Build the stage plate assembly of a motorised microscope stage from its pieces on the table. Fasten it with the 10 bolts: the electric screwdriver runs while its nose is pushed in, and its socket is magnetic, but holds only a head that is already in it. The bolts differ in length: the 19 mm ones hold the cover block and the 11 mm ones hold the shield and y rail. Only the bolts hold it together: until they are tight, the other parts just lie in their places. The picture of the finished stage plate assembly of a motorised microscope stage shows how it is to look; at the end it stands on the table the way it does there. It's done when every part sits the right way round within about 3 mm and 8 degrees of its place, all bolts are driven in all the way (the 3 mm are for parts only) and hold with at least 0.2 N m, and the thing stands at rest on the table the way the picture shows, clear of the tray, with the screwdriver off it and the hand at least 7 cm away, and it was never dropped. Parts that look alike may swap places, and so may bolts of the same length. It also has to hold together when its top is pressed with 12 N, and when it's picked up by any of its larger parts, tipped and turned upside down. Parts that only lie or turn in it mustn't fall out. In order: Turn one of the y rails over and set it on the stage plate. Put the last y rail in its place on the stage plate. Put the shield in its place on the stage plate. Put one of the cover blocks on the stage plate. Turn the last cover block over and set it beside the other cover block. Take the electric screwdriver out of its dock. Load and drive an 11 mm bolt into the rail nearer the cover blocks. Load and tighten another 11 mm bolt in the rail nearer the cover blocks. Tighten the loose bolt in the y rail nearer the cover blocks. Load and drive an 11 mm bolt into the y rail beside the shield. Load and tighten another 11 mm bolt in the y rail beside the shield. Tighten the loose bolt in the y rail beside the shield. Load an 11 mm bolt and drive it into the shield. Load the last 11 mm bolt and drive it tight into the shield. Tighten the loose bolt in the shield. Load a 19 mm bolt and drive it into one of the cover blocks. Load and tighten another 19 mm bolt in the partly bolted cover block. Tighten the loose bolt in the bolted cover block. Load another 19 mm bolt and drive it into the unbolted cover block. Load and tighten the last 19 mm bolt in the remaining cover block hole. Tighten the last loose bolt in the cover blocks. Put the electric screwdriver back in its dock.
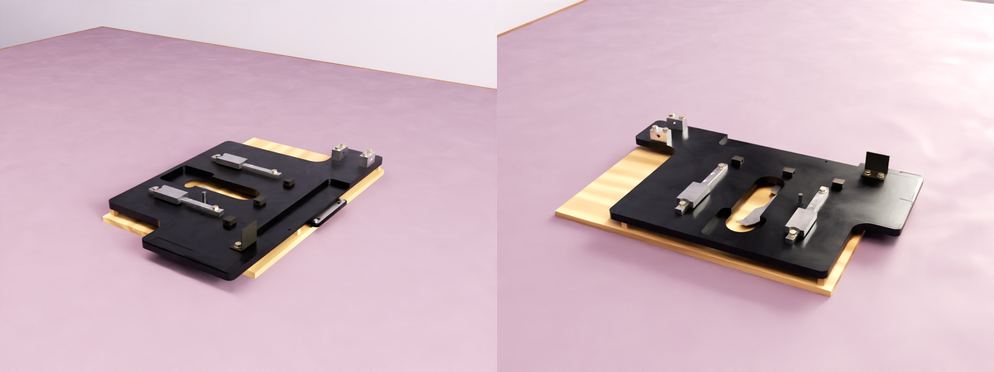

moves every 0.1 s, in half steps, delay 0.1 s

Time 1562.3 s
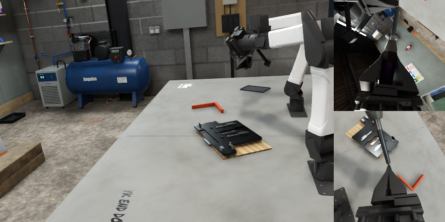C519 R567580605449566445417478551000 L564552585451508587438567459030

R495492497
R495492497497498505500 L507444502
hold
hold
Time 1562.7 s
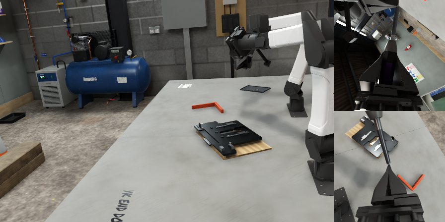C519 R567580605449566445417478552000 L564552585450508586438567459030

hold
hold
hold
hold
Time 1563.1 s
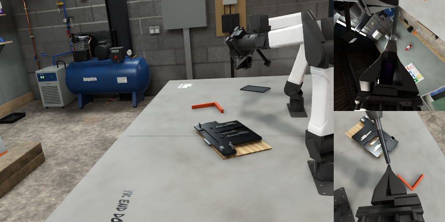C519 R567580605449566445417478551000 L564552585450508586438567459030

hold
hold
hold
hold
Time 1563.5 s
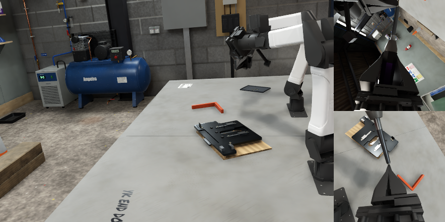C519 R567580605449566445417478551000 L564552585450508586438567458030

hold
hold
hold
hold
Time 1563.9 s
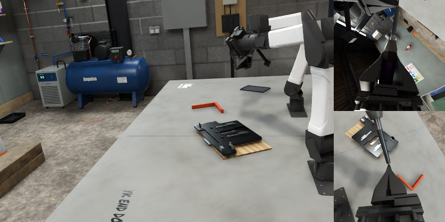C519 R567580605449566445417478551000 L564552585450508586438567458030

hold
hold
hold
hold
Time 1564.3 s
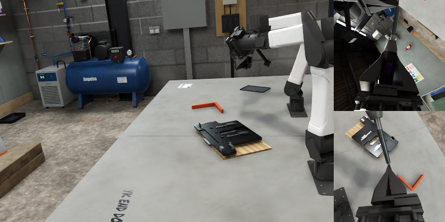C519 R567580605449566445417478551000 L564552584450508586438567458030

hold
hold
hold
hold
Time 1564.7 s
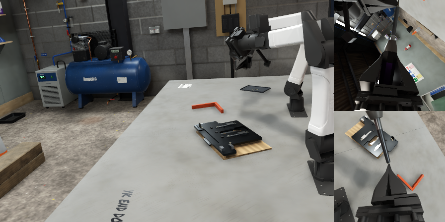C519 R567580605449566445417478551000 L564552584450508586438567458030

hold
hold
hold
hold
